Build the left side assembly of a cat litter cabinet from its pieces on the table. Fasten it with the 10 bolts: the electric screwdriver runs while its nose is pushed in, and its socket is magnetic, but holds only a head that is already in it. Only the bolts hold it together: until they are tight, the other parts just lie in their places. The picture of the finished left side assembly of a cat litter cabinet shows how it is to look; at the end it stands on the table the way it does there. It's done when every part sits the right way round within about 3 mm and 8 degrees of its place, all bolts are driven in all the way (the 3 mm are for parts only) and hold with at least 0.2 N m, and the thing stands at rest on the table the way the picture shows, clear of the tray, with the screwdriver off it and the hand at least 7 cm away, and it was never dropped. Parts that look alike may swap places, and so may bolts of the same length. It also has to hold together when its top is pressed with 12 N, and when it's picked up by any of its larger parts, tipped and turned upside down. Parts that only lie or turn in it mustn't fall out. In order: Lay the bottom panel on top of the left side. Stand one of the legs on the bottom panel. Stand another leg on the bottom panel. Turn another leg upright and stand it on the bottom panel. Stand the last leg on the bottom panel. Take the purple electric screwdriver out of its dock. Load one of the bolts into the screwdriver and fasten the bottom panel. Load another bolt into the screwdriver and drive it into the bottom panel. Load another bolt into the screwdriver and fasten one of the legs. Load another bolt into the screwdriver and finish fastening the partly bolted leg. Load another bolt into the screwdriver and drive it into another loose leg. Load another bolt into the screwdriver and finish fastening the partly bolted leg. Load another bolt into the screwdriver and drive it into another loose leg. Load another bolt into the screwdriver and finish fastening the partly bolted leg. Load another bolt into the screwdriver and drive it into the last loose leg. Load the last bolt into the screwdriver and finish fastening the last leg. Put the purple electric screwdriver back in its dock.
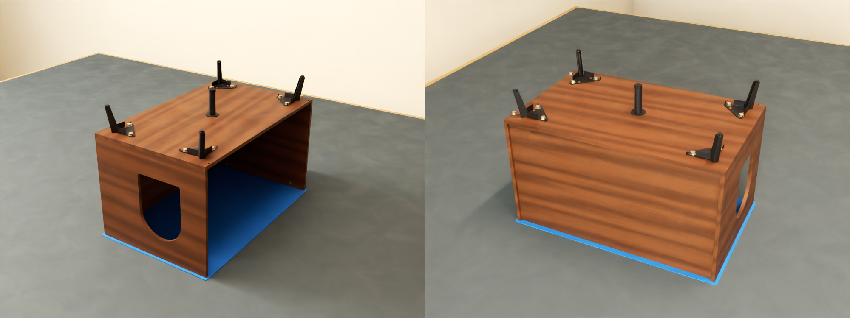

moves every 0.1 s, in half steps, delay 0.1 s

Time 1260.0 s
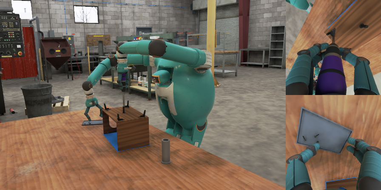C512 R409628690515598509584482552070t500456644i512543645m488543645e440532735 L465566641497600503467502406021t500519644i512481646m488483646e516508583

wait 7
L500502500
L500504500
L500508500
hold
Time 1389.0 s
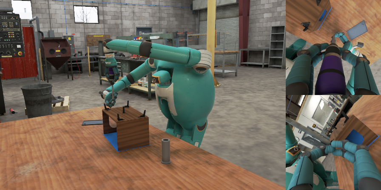C512 R447594667537500407445581478000t500496629i512504630m488504630e470573777 L445559668504600502416502554021t500519644i512481646m488483646e503510623

hold
L502496499
L502494499
L500494500
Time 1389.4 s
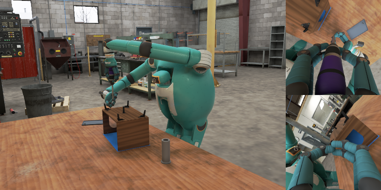C512 R447594667537500407445581478000t500496629i512503630m488504630e470573777 L445559668504600502416502555021t500519644i512481646m488483646e503510623

hold
hold
hold
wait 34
L502498499500502500500
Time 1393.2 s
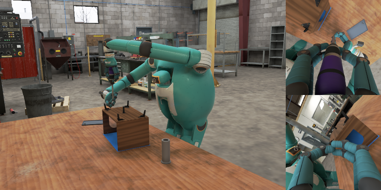C512 R447594667537500407445581478000t500496629i512503630m488504630e470573777 L445559668504600502416502554021t500519644i512481646m488483646e503510623

L502500499
L500502500
L500502500500498500500
L500500500500480500500
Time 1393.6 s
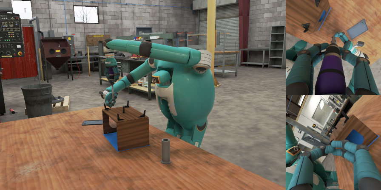C512 R447594667537500407445581478000t500496629i512503630m488504630e470573777 L446559668504600502417502555021t500519644i512481646m488483646e503510623

L500500500500458500500
L498498501500448500500
L497498499500446500500
L499498498500444500500
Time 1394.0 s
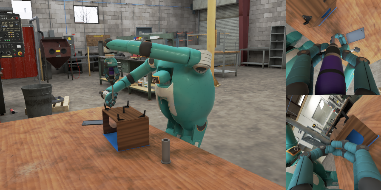C512 R447594667537500407445581478000t500496629i512503630m488504630e470573777 L445559668503600503404502528021t500519644i512481646m488483646e503510623

L502498499500444500500
L502498499500446500500
L500498500500446500500
L500500500500446500500i500525489
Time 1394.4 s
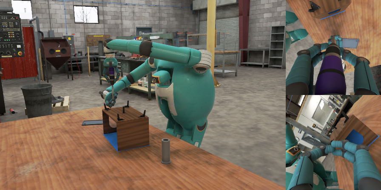C512 R447594667537500407445581478000t500496629i512503630m488504630e470573777 L445559668502600504401502487021t500519644i512481646m488483646e503509621

L500498500500446500500
L499498498502446499500
L501498497502446499500
L501498497500446500500
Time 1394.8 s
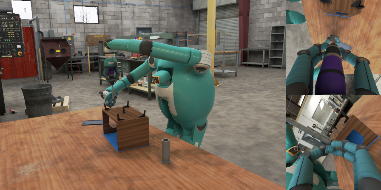C512 R447594667537500407445581478000t500496629i512503630m488504630e470573777 L445559668500600505414503449021t500519644i512481646m488483646e504508620

L502498499500446500500
L503498501500444500500
L501498502500444500500
L500500500500446500500
